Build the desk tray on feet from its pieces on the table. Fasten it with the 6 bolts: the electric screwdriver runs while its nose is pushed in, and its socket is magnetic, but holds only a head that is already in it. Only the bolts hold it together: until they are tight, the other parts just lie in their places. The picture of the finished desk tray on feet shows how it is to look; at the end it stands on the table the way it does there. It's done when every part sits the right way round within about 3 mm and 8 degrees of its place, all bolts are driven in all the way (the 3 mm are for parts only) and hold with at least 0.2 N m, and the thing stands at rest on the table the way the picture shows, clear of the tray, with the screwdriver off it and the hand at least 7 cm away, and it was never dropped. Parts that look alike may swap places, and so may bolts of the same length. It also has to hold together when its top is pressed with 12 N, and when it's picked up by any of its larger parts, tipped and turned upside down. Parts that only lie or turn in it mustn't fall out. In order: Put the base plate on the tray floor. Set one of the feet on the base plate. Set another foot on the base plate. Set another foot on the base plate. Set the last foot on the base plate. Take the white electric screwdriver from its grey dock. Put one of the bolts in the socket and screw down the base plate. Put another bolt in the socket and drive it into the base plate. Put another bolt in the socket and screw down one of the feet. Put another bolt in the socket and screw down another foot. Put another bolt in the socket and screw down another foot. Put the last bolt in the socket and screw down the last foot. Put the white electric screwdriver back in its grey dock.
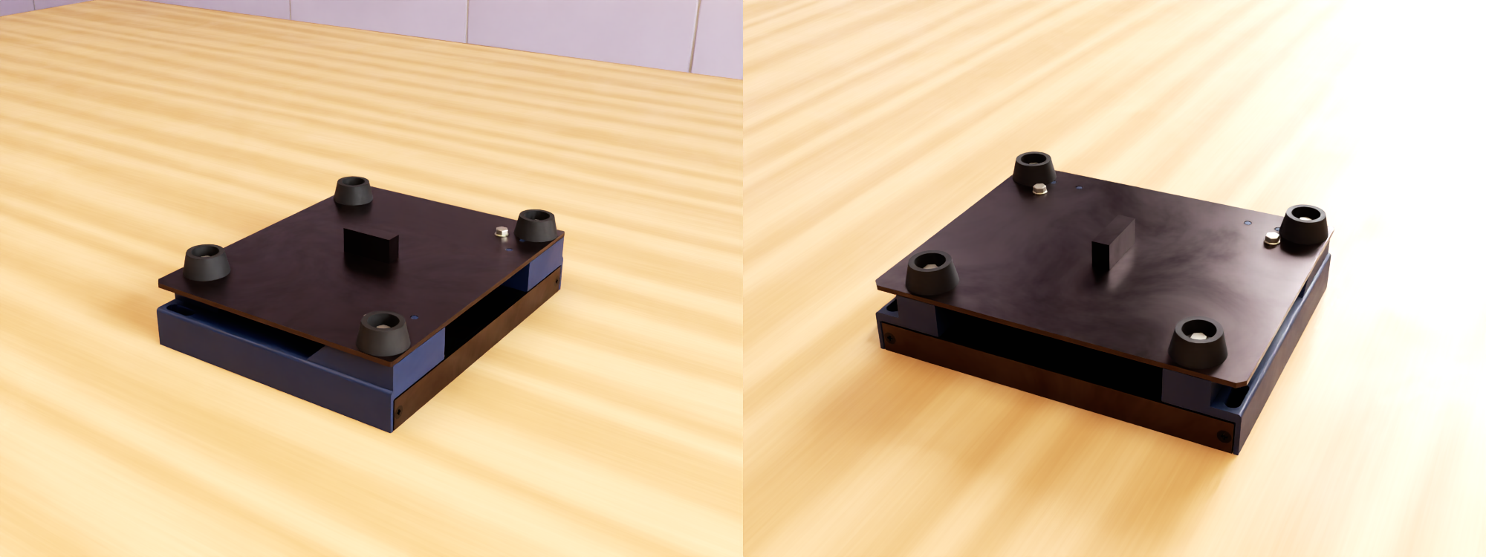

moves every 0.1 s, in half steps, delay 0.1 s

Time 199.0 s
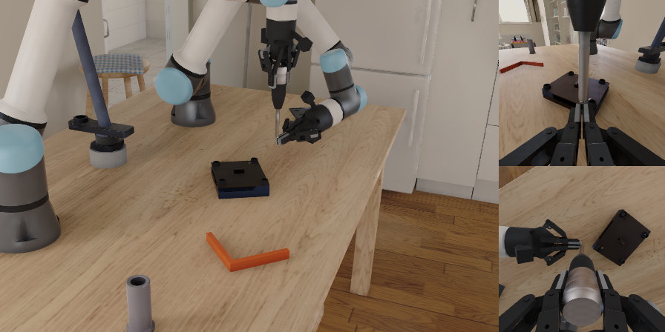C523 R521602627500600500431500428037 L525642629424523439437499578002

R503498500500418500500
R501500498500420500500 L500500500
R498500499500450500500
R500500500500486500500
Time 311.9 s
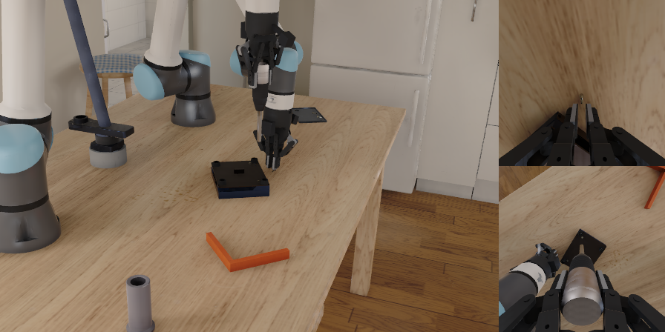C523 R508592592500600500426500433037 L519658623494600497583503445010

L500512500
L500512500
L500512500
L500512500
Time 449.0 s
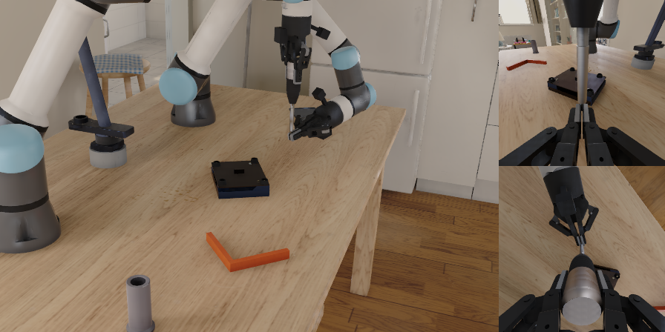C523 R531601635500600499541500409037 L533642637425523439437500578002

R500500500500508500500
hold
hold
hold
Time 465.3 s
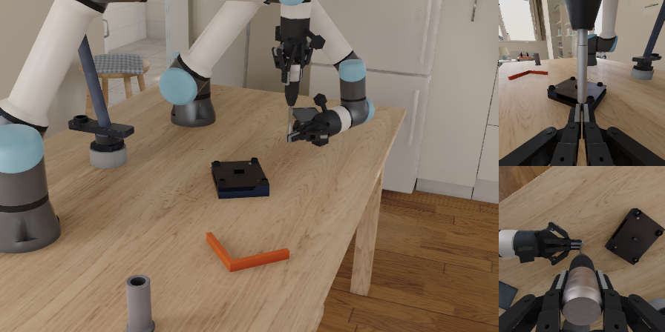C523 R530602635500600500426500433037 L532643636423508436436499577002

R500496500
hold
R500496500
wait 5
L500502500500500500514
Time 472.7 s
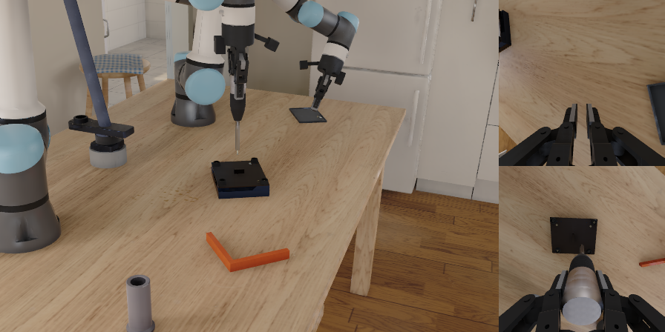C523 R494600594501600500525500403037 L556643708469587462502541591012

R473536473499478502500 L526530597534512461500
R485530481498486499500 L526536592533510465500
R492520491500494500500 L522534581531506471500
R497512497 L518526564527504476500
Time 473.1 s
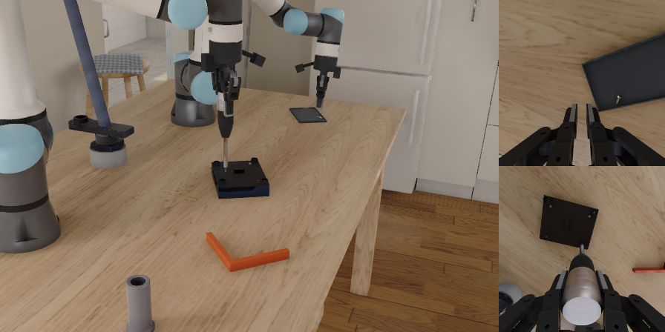C523 R488609587501600500541499409037 L562649729493599485518517597012

L513518543520502483500
R500500500 L509512526512502489500
hold
L502502501
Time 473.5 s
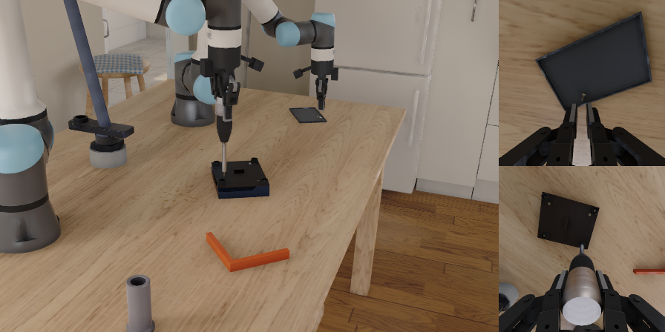C523 R488611587500600500541500409037 L565653740505600498521501598012

R502498501
hold
hold
hold
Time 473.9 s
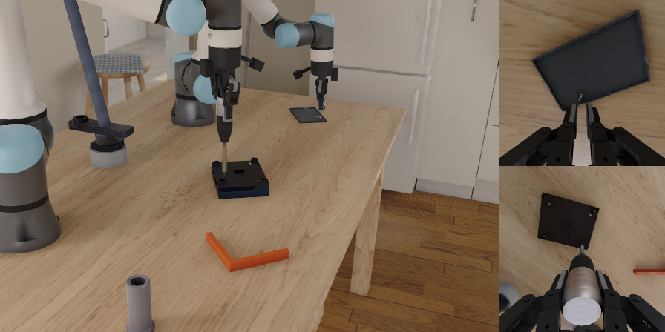C523 R488611587500600500541500409037 L565653740506600499522500598012

hold
hold
hold
hold
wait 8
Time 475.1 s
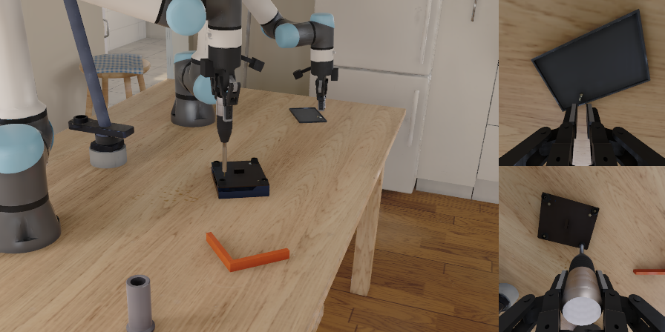C523 R488611587500600500541500409037 L565653740506600499522500598012

hold
hold
hold
hold
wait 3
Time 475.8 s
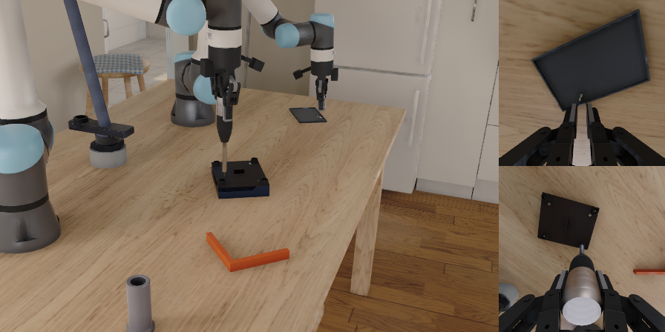C523 R488611587500600500541500409037 L565653740506600499522500598012

hold
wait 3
R497502500 L496504502
R494510498 L487514502501502498500
R493512496 L485522502501504498500
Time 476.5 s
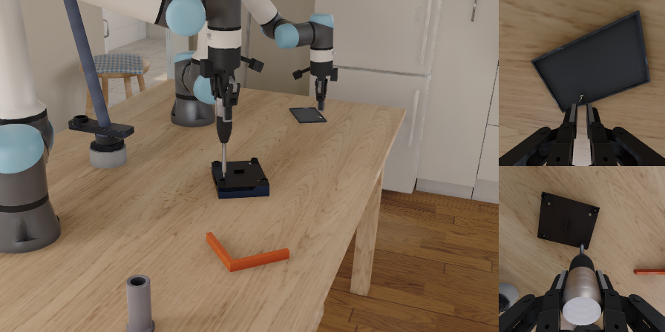C523 R487611587500600500541500409037 L564654740506600499522500598012

R494512498 L485524502500504500500
R496508499 L487520502
L494518500502502501500
L500512500
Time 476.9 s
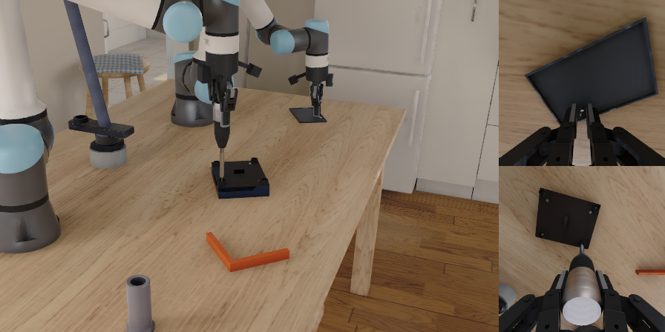C523 R486614587500600500541500409037 L561658741506600499524499597012

L500504500500500500500
L500500500500500500495
hold
hold
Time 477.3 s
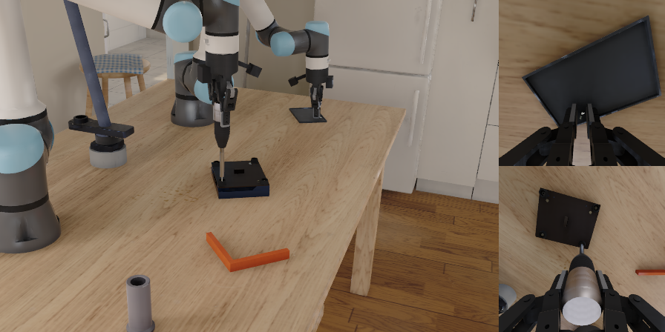C523 R486614587500600500541500409037 L561660740506600500525499597007

hold
hold
L500500500500500500497
hold
hold
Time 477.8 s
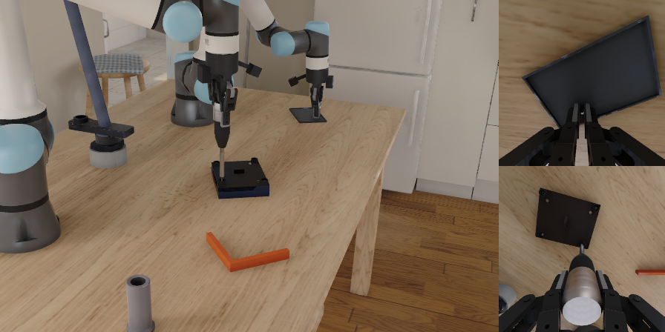C523 R486614587500600500541500409037 L561660740506600500525499597006

hold
hold
L497500500
L493500499
L487500497
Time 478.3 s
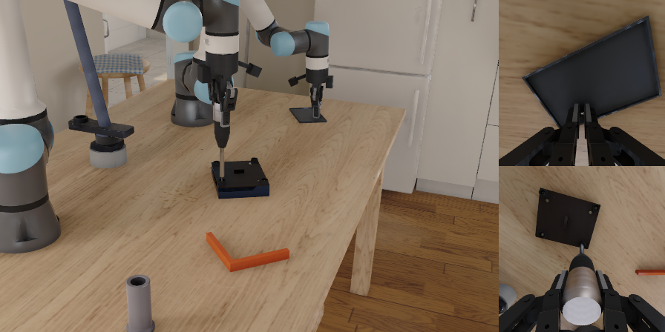C523 R486614587500600500541500409037 L561660740506600500525499597006

L484500497
L483500498
L484500497
L489500498
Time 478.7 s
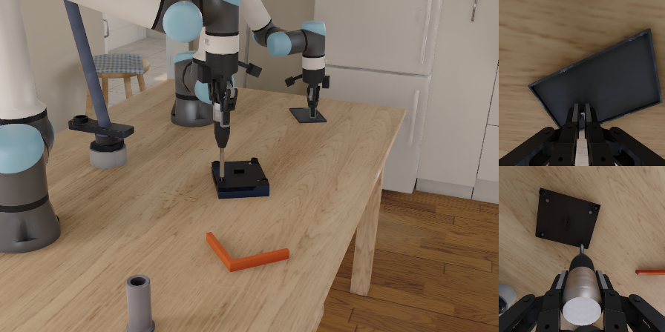C523 R486614587500600500541500409037 L558660740506600500525499597006

hold
L498500499500500500504
hold
L500500500
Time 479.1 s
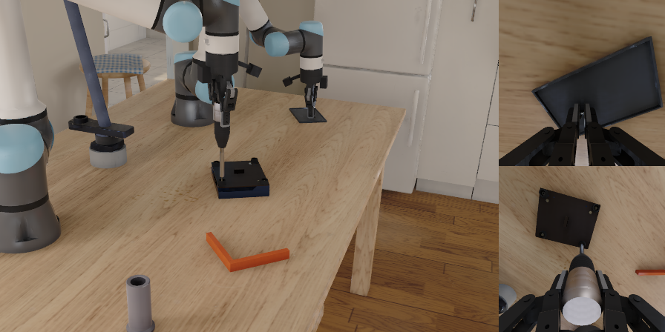C523 R486614587500600500541500409037 L556660740506600500525499597011

hold
hold
hold
hold
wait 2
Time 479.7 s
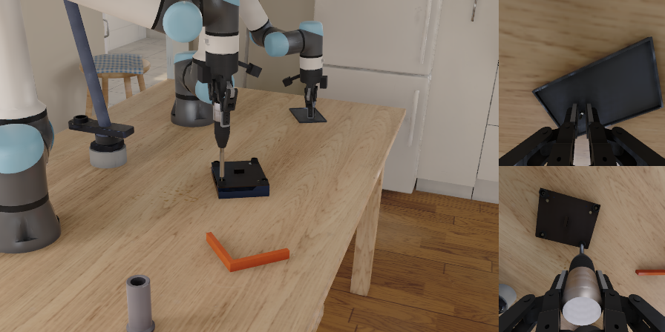C523 R486614587500600500541500409037 L556660740506600500525499597010

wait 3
R502500501
R502502501
R500502500
R500502500
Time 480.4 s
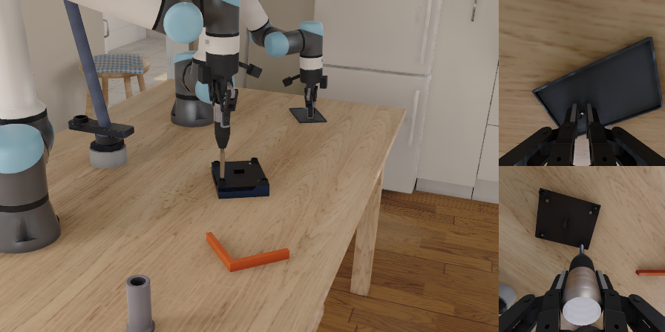C523 R487614587500600500541500409037 L556660740506600500525499597010

R500502500
hold
R500500500
R500500500
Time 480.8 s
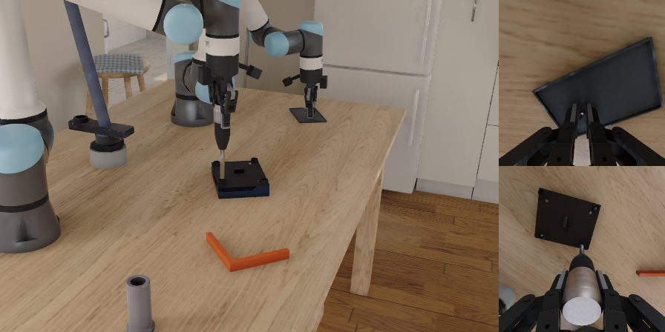C523 R487615587500600500541500409037 L556660740506600500525499597010

hold
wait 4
R500502500
R500506500
R500510500
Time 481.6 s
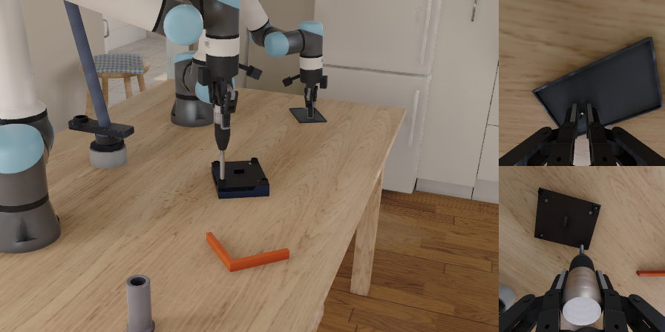C523 R487616587500600500541500409037 L556660740506600500525499597010

R500512500
R499512502
R499512502
hold
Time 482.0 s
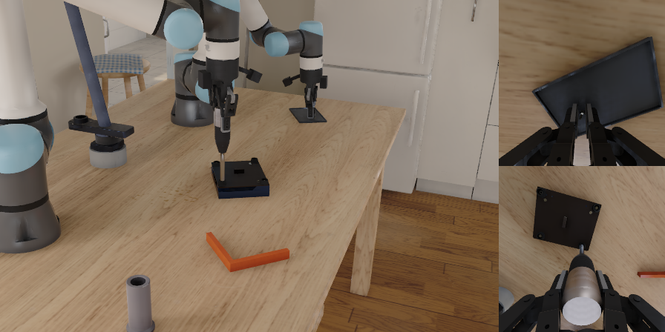C523 R487617587500600500541500409037 L556660740506600500525499597010

hold
hold
hold
hold
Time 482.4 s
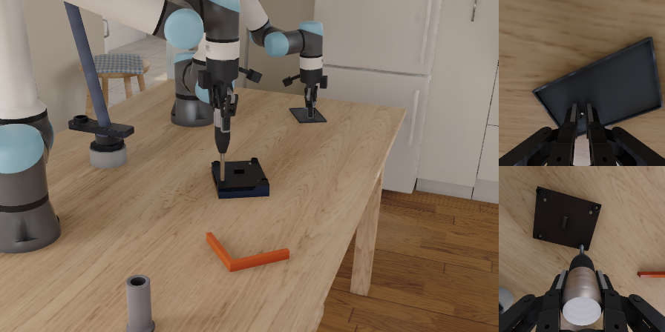C523 R487617587500600499541499409037 L556660740506600500525499597010

R500510500
R500512500
L503498500
L507494498497506500500
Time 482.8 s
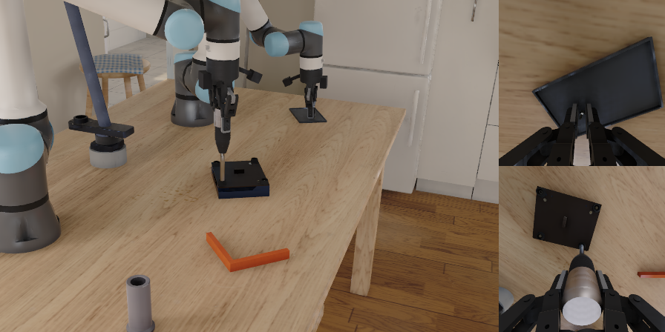C523 R487618587500600499541500409037 L556660740506600500525499597010

R497512500 L511490496496510502500
R497514500 L515486495496512502500
L517484493496512502500
L512488495496510502500
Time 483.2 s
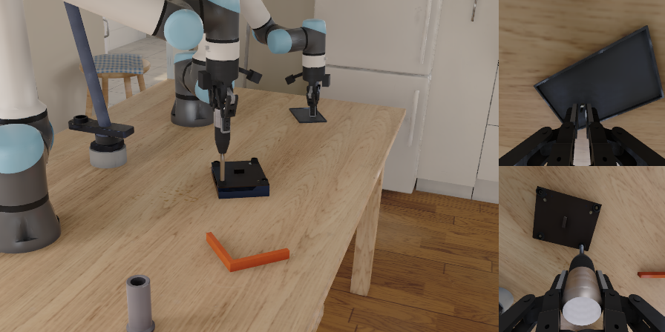C523 R487618587500600499541499409037 L559658739505600497531501595010

L508492497497508500500
hold
hold
hold
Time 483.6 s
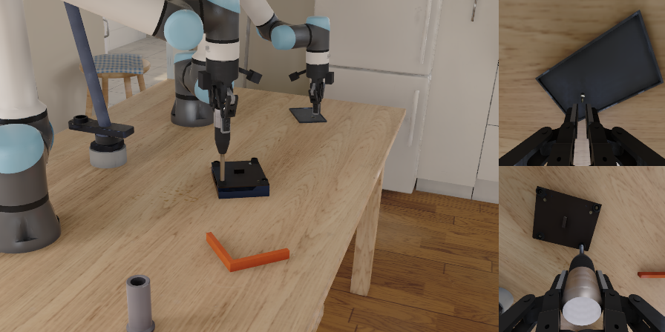C523 R487618587500600499541499409037 L561656738505600495536503593010

hold
hold
hold
R500512500
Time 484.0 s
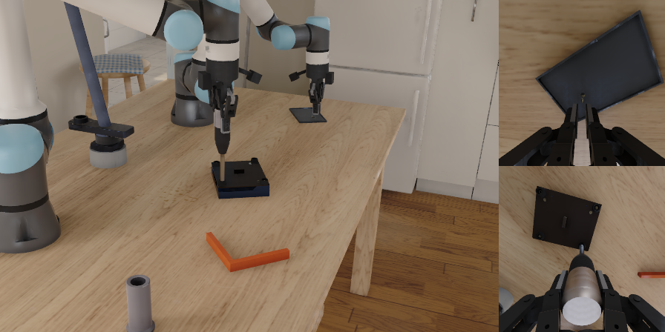C523 R487618587500600499541499409037 L561656738505600495536503593010

R500514500
hold
hold
hold
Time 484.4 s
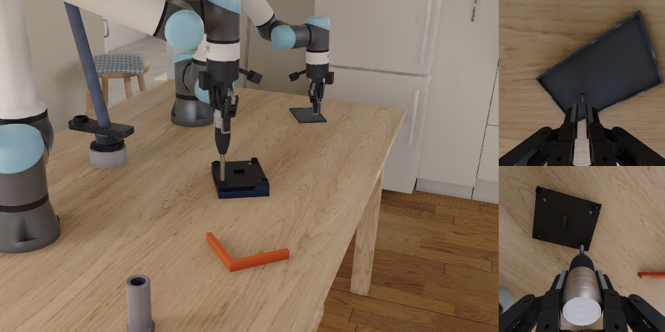C523 R487618587500600499541500409037 L561656738505600495536503593010

hold
hold
hold
hold
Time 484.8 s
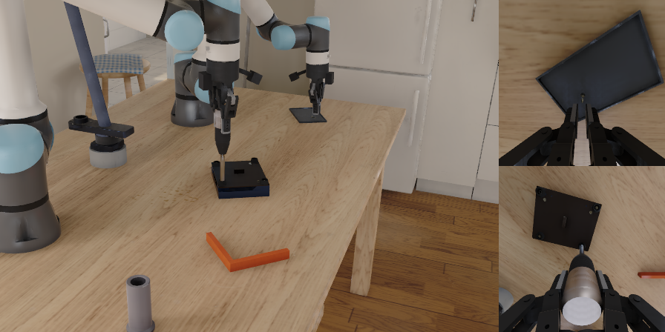C523 R487618587500600499541500409037 L561656738505600495536503593010

hold
hold
hold
R499514502
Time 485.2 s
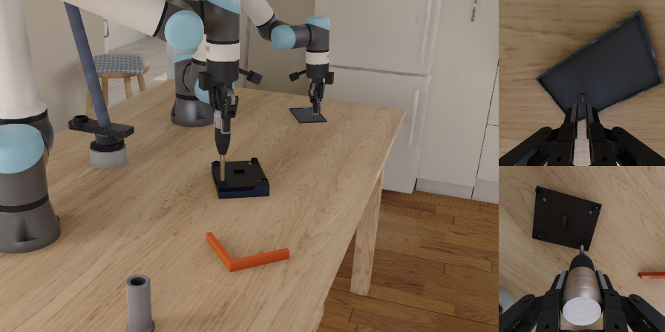C523 R487618587500600499541500409037 L561656738505600495536503593010

hold
hold
hold
hold
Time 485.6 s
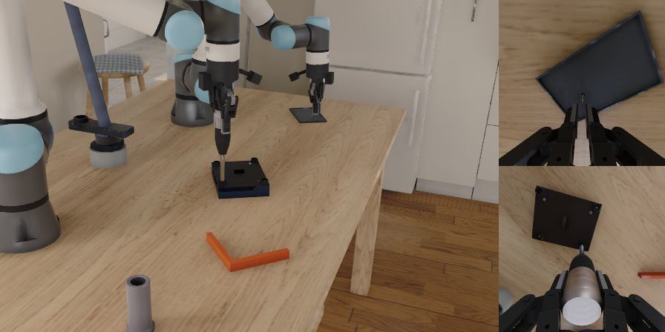C523 R487618587500600499541499409037 L561656738505600495536503593010

hold
hold
hold
hold
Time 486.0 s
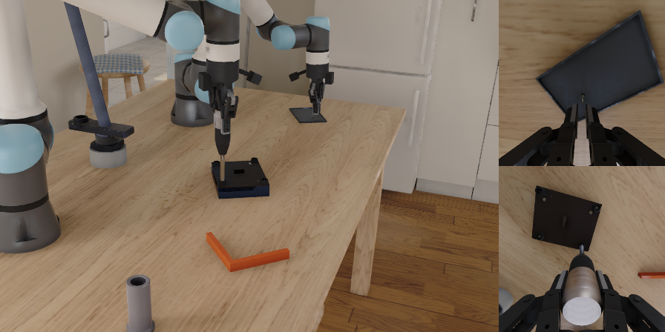C523 R487619587500600499541499409037 L561656738505600495536503593010

hold
hold
R498514499
hold
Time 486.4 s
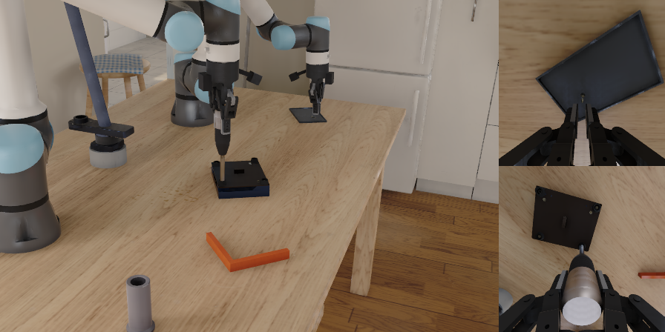C523 R487619587500600499541499409037 L561656738505600495536503593010

hold
hold
hold
hold
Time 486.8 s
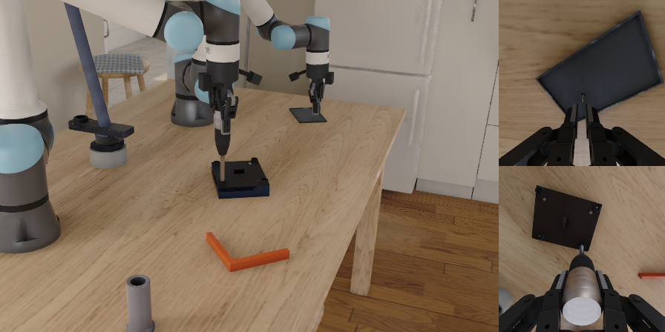C523 R487619587500600500542500409037 L561656738505600495536503593010

hold
hold
hold
hold
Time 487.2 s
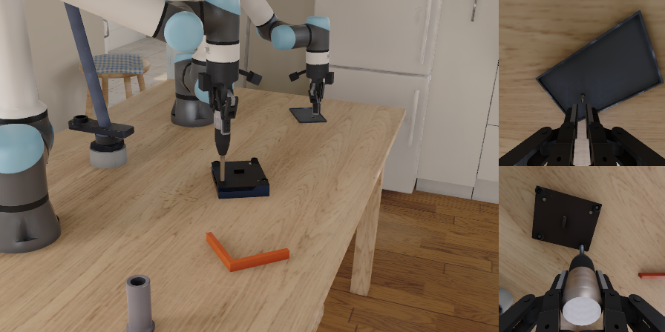C523 R487619587500600500541500409037 L561656738505600495536503593010

hold
hold
L502502501500502500500
L503506500500508500500
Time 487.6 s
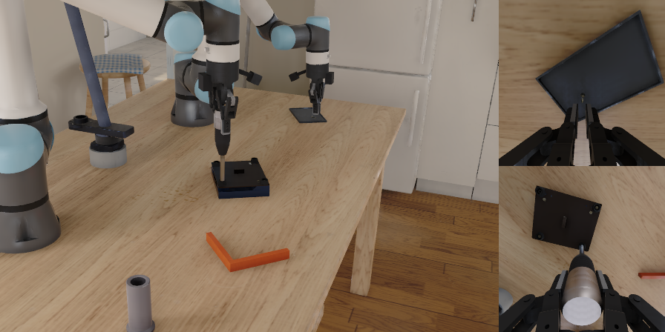C523 R487619587500600500541500409037 L561656738505600495536503593010

L501510498500512500500
L500512500500510500500
L500512500
L500512500
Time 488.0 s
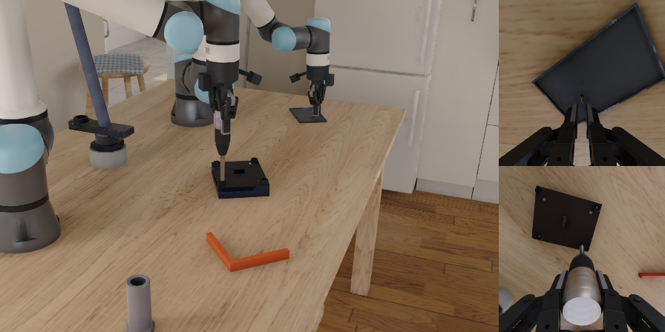C523 R487619587500600500541500409037 L561657738504600494542503590010

L500510500
L502510501
L502510501
L500500500
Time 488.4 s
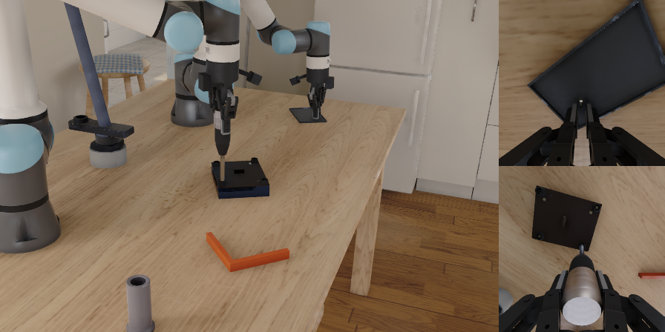C523 R487619587500600500541500409037 L561660738504600494543503590010

hold
hold
hold
hold
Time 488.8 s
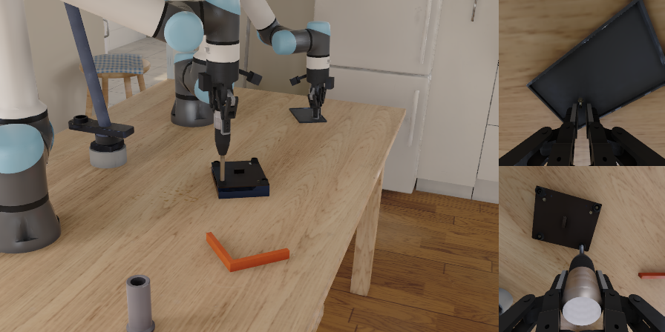C523 R487619587500600500541500409037 L561660738504600494543503590010

hold
L500500500500500500490
hold
hold
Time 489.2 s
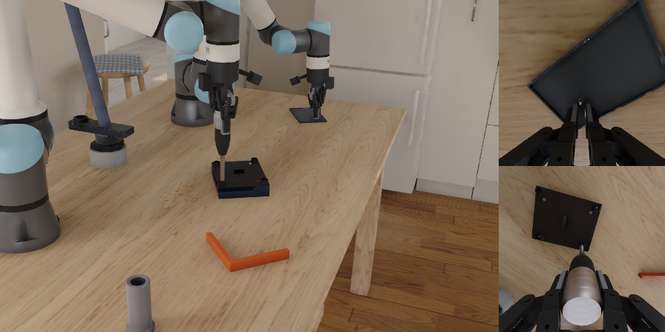C523 R487619587500600500541500409037 L561660738504600494543503590002

hold
hold
hold
hold
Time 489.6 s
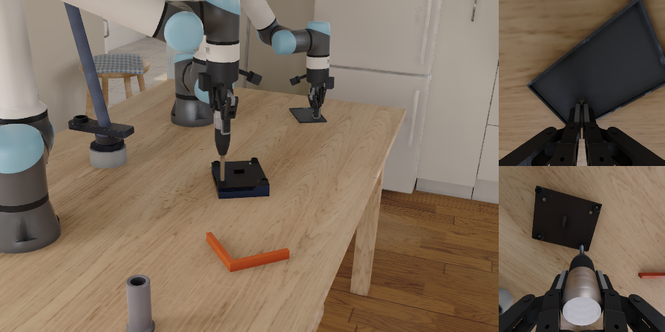C523 R487619587500600500541500409037 L561660738504600494543503590002

hold
hold
hold
hold
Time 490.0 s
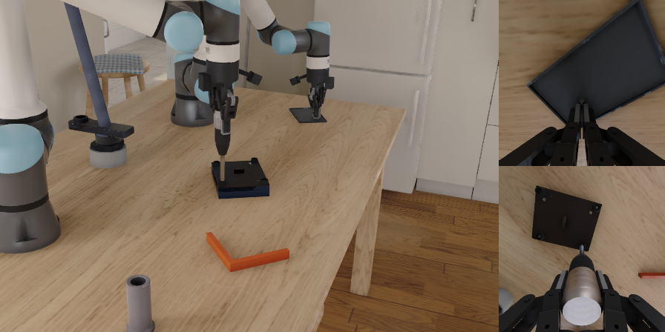C523 R487619587500600500541500409037 L561660738504600494543503590002

hold
hold
hold
hold
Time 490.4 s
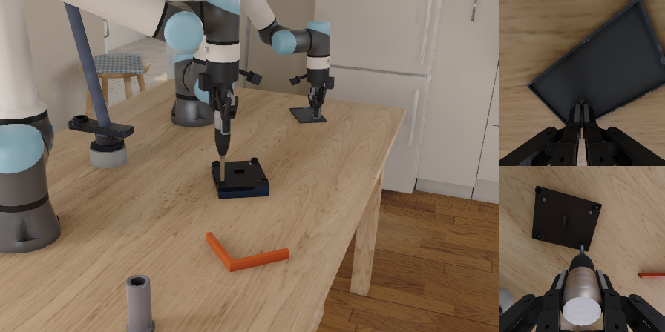C523 R487619587500600500541500409037 L561660738504600494543503590002

hold
hold
hold
hold
